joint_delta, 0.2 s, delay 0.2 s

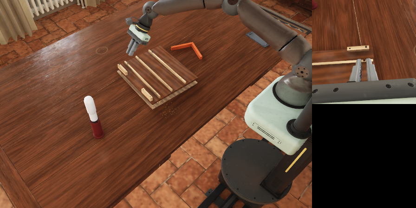R joints 1 69 46 54 -12 50 -65, 721 331 120, 8 57 -82, 99 -10 3, 11. Torso joints 488. Base. Camera -113 934 963, 47 -43 -77, -68 -73 0

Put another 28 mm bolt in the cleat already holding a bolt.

R512489498524504489513500 B500500500
